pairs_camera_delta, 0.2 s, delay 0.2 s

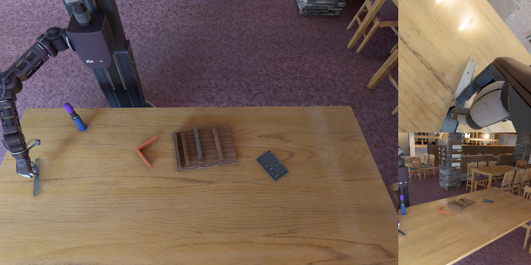R -802 200 1213, -2 53 85, 21 83 -51, 0, tips 13 28 105, 14 46 106, 6 37 60, -9 34 53, -18 33 49. Base. Camera 1180, 2 -52 -85

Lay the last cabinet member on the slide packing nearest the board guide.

position x=+0 y=-22 z=-36 rotation rx=+0.0 ry=-0.1 rz=+0.0 grip=-1 thumb thumb_x=+0 thumb_y=+3 thumb_z=-1 index index_x=+0 index_y=-3 index_z=+0 middle middle_x=+0 middle_y=+0 middle_z=+0 ring ring_x=+0 ring_y=+0 ring_z=+0 little little_x=+0 little_y=+0 little_z=+0 | base forward=+0 left=+0 turn_left=+0.0
